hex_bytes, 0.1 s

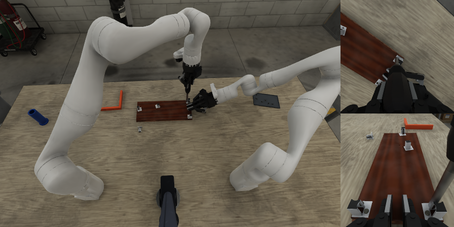R 119 774 552, -87 48 -7, -8 -1 100, 13. L 95 625 595, 3 100 3, 77 -4 63, 28. Camera 813, 0 84 55, 100 0 0

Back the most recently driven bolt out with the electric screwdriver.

800800800800800800D90800800800800800800FEF
